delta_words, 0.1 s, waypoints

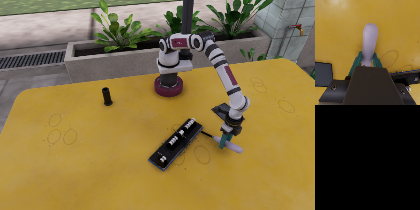R 279 817 623, -5 100 -2, -80 -5 -60, 30. Camera 860, -2 68 73, 100 2 0

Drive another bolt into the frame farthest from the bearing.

R left 2 away 2 tipaway 0 close 30
